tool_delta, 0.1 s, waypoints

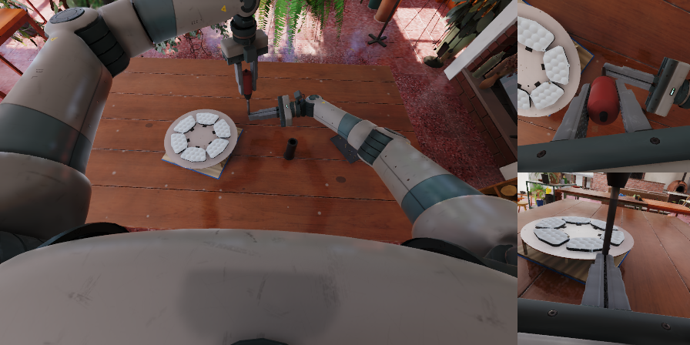R -30 610 557, -98 18 -5, -5 0 100, 2. L -40 465 555, 0 100 0, 89 0 45, 37. Base. Camera 706, 0 90 43, 100 0 0

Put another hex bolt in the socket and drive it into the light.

R501500500500500500498 L500500498500500500464 B500499500
